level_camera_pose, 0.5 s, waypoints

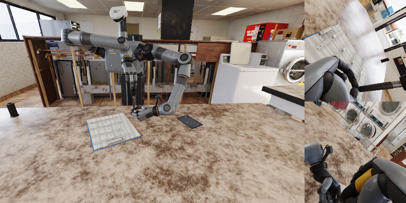R -108 234 800, 3 100 -4, 29 -5 -96, 27, tips 17 27 123, 26 70 124, 6 70 124, -14 42 56. L -108 386 798, -72 2 70, 62 -45 65, 0, tips 18 -40 107, 24 -51 108, 6 -44 69, -13 -41 61. Base. Camera 1245, 1 38 92, 100 -2 0
R473558450503600496529495404027t500500500i500500500m500500500r500500500 L473597450428502570562455565000t500500500i500500500m500500500r500500500 B500500500

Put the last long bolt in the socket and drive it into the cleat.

R473557450503600496533495406011t505533487i500483495m499483493 L473596450428502570561455565000t500500499i500502498
